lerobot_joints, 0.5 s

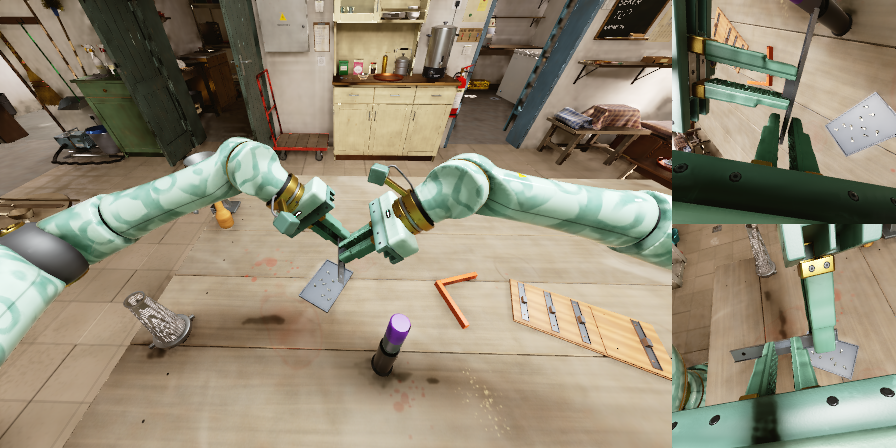R joints 92 42 -84 116 -93 57 -38, 434 -11 1021, 0 73 -68, 100 2 1, 17. L joints 82 34 -70 106 -105 75 45, 475 2 1015, 0 -68 -73, -1 73 -68, 12. Torso joints 296. Base. Camera 166 2 1337, 73 2 -68, 2 -100 0
{"right_j1.pos": 92.4, "right_j2.pos": 42.4, "right_j3.pos": -84.3, "right_j4.pos": 116.3, "right_j5.pos": -92.8, "right_j6.pos": 57.0, "right_j7.pos": -38.4, "right_grip.pos": 15, "left_j1.pos": 82.2, "left_j2.pos": 34.0, "left_j3.pos": -70.1, "left_j4.pos": 105.5, "left_j5.pos": -105.4, "left_j6.pos": 74.9, "left_j7.pos": 45.3, "left_grip.pos": 11, "t1.pos": 296.3, "forward.pos": 0.0, "left.pos": 0.0, "turn_left.pos": 0.0}

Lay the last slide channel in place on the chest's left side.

{"right_j1.pos": 92.5, "right_j2.pos": 42.3, "right_j3.pos": -84.3, "right_j4.pos": 116.2, "right_j5.pos": -92.8, "right_j6.pos": 57.1, "right_j7.pos": -38.5, "right_grip.pos": 0, "left_j1.pos": 83.9, "left_j2.pos": 37.4, "left_j3.pos": -68.5, "left_j4.pos": 106.8, "left_j5.pos": -102.7, "left_j6.pos": 77.3, "left_j7.pos": 42.5, "left_grip.pos": 11, "t1.pos": 296.3, "forward.pos": 0.0, "left.pos": 0.0, "turn_left.pos": 0.0}
